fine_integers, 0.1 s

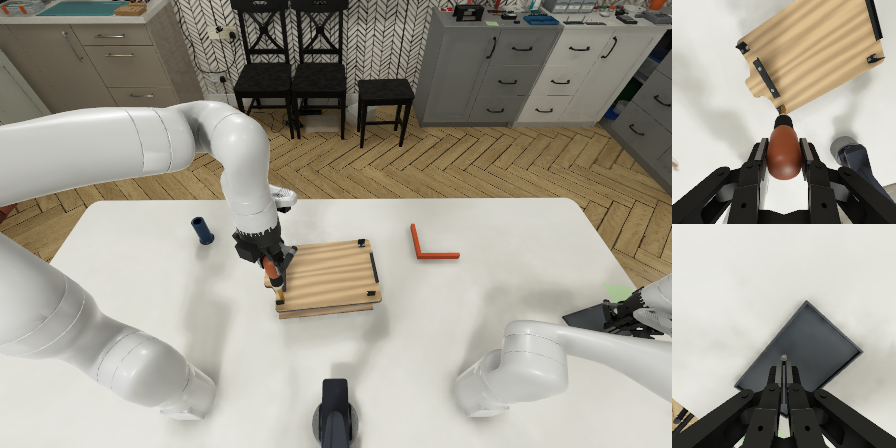R 203 -721 805, 0 0 -100, 57 82 0, 2. L 261 133 1035, 0 -1 -100, -41 -91 1, 34. Camera -84 -1 1581, 63 -1 -77, -1 -100 0
20345,-72090,80530,9321,29991,-7,166,26073,13320,103474,30622,-6491,-25,3429

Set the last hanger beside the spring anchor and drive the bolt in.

20349,-72077,80523,9323,29989,-10,16,26218,13417,103482,30624,-6487,-34,29
